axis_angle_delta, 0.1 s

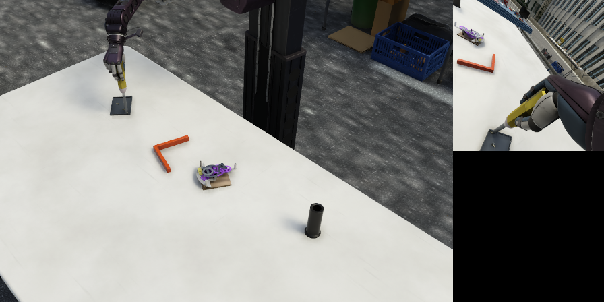R 521 -106 176, 3 12 -99, 68 73 11, 21, tips 12 12 104, 20 45 105, 4 47 106, -8 36 47, -18 35 42. Base. Camera 1091 1340 1164, -44 -61 -66, -81 58 1

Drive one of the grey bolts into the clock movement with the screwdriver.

position: -0.2 0.0 -0.2; rotation: -0.32 0.94 -0.10 0.1; gripper: 0.6; thumb: 0.0 1.2 -0.2; index: -0.1 -0.4 -0.2; middle: 0.1 -0.7 -0.3; ring: 0.0 0.0 0.0; little: 0.0 -0.1 0.1
